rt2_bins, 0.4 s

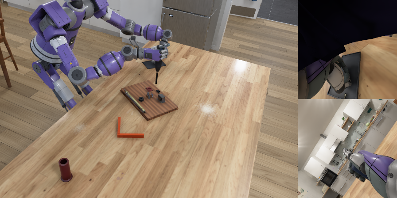R 670 23 1077, 53 85 8, 85 -53 5, 0, tips 66 95 80, 22 37 77, 5 35 75, -11 33 73. L 485 349 758, -1 -7 -100, 11 99 -7, 0, tips 18 -39 106, 19 -52 107, 7 -43 71, -10 -40 63. Base. Camera 1054 -1205 1717, -28 74 -62, 91 41 8

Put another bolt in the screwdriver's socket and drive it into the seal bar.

0 128 128 128 128 128 128 255 128 128 128 128 128 128 128 128 128 128 128 128 128 128 128 128 128 128 255 129 127 127 128 128 128 128 128 125 128 128 126 128 128 128
